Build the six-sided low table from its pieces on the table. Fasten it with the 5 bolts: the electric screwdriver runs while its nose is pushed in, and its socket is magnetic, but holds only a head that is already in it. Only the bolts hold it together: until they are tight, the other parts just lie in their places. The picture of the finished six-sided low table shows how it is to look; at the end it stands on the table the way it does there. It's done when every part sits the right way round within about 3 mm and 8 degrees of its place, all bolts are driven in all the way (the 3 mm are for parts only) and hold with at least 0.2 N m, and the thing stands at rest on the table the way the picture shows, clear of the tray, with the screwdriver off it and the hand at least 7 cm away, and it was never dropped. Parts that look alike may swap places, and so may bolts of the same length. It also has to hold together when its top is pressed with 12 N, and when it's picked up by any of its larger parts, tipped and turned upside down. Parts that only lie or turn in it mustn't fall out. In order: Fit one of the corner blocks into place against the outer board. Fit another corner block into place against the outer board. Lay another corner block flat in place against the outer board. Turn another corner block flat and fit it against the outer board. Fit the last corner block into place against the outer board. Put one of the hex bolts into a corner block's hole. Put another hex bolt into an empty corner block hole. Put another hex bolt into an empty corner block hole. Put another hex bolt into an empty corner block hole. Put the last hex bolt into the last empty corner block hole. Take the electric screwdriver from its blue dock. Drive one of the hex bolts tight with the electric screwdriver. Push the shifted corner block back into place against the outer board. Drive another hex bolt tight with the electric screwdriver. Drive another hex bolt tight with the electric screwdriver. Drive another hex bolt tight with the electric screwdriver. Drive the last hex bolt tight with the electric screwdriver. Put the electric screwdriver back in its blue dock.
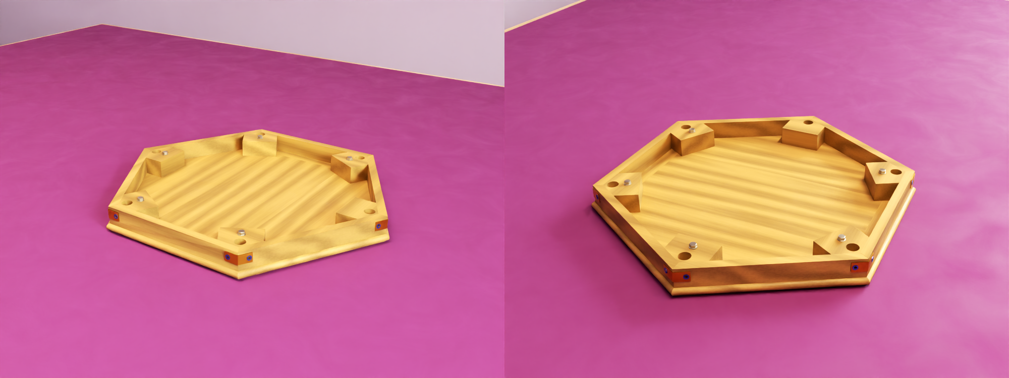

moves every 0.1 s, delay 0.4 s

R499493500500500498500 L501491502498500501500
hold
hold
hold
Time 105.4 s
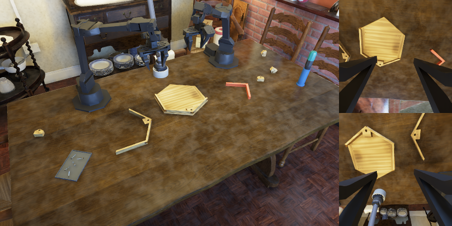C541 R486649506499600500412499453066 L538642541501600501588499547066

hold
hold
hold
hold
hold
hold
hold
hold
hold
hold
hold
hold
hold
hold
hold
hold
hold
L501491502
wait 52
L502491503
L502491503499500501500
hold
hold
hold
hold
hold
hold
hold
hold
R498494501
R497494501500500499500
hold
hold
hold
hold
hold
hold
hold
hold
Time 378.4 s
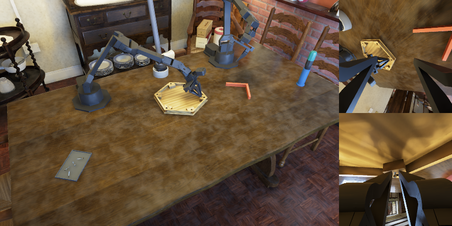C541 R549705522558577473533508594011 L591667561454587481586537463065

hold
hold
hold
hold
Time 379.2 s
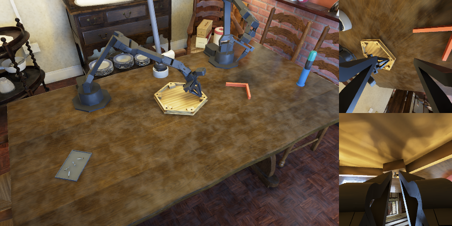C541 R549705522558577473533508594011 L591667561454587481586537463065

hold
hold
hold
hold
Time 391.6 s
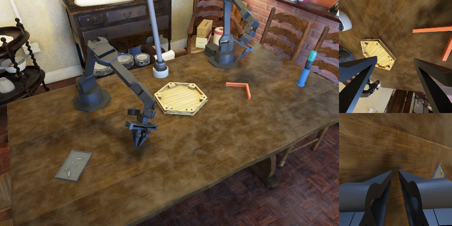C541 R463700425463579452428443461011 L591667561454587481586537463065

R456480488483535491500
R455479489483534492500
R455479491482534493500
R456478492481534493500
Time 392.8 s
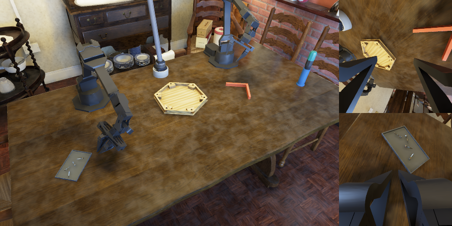C541 R423697418434571476440471575011 L591667561454587481586537463065

R467499503484524501500
R476507502489517501500
R484512500
R491511499
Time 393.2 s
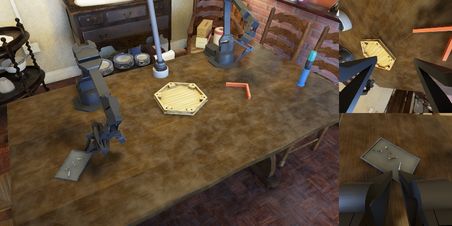C541 R412696418429568484466487593011 L591667561454587481586537463065

hold
hold
hold
R498499499
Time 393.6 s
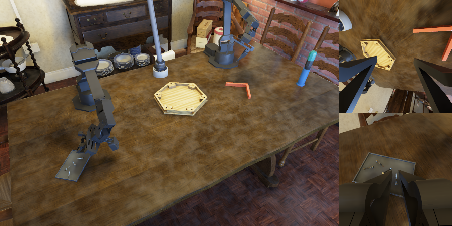C541 R405698418426567490484497599011 L591667561454587481586537463065

hold
hold
hold
hold
hold
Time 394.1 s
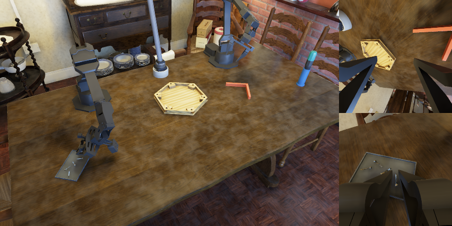C541 R404700418426567490485497599011 L591667561454587481586537463065

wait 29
R499502498
R500508497499501499500
R500515496499502499500
R500518496
R501516496
R501511495
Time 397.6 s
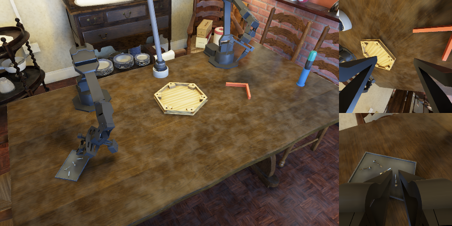C541 R404701418426566490485497599011 L591667561454587481586537463065

R501506495
R501502496498500499489
hold
hold
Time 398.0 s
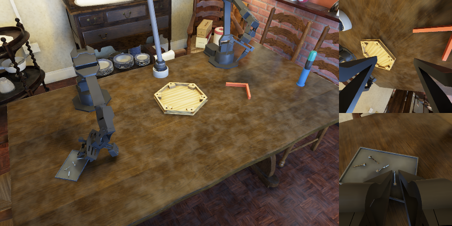C541 R404707418426567492486496599011 L591667561454587481586537463065

R500500497
hold
hold
hold
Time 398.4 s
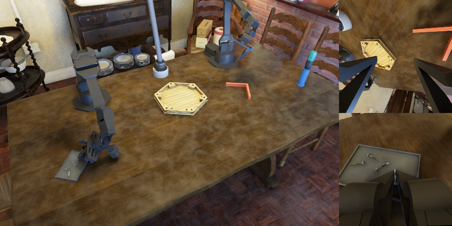C541 R404708418426567492486497599002 L591667561454587481586537463065

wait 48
R501498497
R502485496498500499500
R505472496496500498500
R517463498496499495500
R533456500496497490500
R552459504497494486500
R566467510498492482500
R573475516500491481500
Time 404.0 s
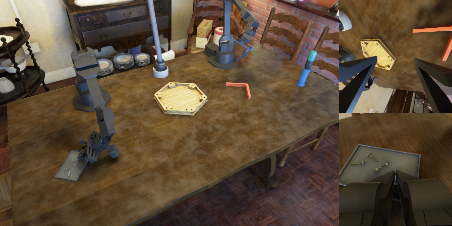C541 R404707419426566493486496599002 L591667561454587481586537463065

R576479519500490480500
R578480520501489479500
R578480521502489479500
R577481524503488479500
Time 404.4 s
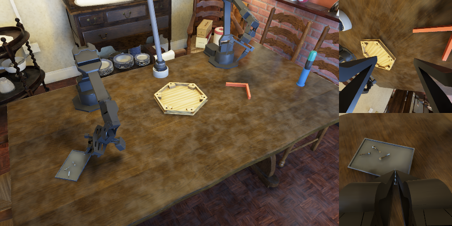C541 R418701421434575490481496598002 L591667561454587481586537463065

R575483527503488480500
R575489532504488481500
R575494537506488482500
R574494540507488482500
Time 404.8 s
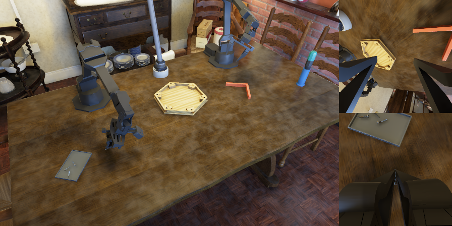C541 R442702430452587490468493595002 L591667561454587481586537463065

R573494542507488482500
R571494545507488483500
R569495549508488483500
R568494553508488483500
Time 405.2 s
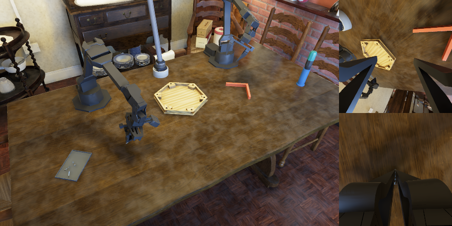C541 R460702439466594492458492590002 L591667561454587481586537463065

R565493555508488483500
R562490556508488484500
R559488557509488484500
R556486559509488484500
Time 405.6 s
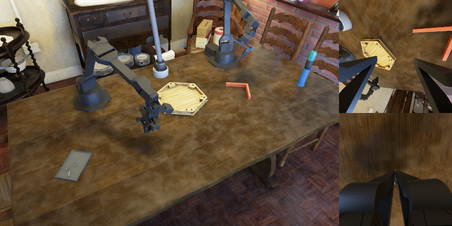C541 R480703454482598498446492584002 L591667561454587481586537463065

R553485561509489484500
R551484562509489484500
R549484563510489484500
R548484565510489485500
